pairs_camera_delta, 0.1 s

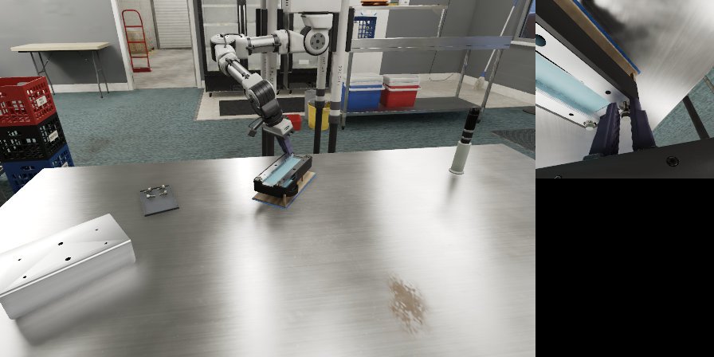R 68 -100 1110, 38 70 60, -58 -32 75, 14. Base. Camera 520, -1 -88 -47

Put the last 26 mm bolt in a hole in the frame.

position x=+0 y=+2 z=+1 grip=-5
